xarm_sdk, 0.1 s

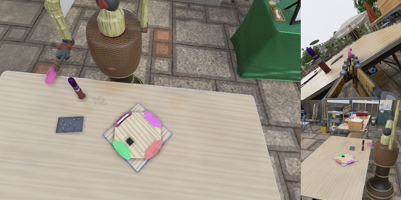R 229 -392 31, 100 -1 0, -1 -84 -54, 1. Base. Camera 858 241 959, -45 4 -89, -7 99 8
arm.set_servo_cartesian([229.1, -392.3, 31.4, -89.9, -57.5, -90.7])
arm.set_gripper_position(9)
base.move(0.0, 0.0, 0.0)

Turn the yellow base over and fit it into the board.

arm.set_servo_cartesian([229.3, -392.2, 31.0, -88.8, -82.8, -91.7])
arm.set_gripper_position(0)
